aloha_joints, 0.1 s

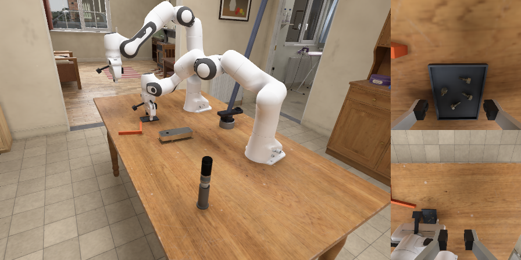R joints -2 6 -6 126 1 48 -9, 601 -441 240, 0 0 -100, 0 -100 0, 24. L joints 58 61 2 69 -2 50 58, 435 -293 28, 0 -1 -100, -5 -100 1, 80. Camera 879 1028 630, -47 -76 -45, -87 50 6
[1.021, 1.057, 0.041, 1.208, -0.043, 0.873, 1.013, 1.00, -0.037, 0.104, -0.113, 2.191, 0.014, 0.843, -0.157, 0.29]

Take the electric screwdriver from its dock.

[0.989, 0.960, 0.046, 1.324, -0.047, 0.855, 0.965, 0.95, -0.037, 0.104, -0.113, 2.191, 0.014, 0.844, -0.157, 0.29]
